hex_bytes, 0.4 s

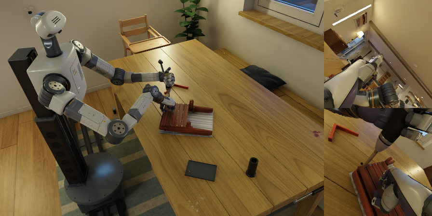R -28 970 1155, 0 100 0, 91 0 42, 6, tips 18 31 107, 18 62 107, 6 43 74, -10 40 66, -21 40 59. L -54 767 1200, -48 -24 -85, -86 34 39, 0, tips 69 -93 80, 22 -48 85, 5 -41 80, -11 -41 78, -29 -44 74. Base. Camera 1037, -4 63 78, 100 7 0

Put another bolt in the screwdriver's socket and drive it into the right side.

800800800800800800EDB8008008008008008008008008008008008008008008007CD80A7FB800800800FFF800800800800800800800800800800800800800800800800800800
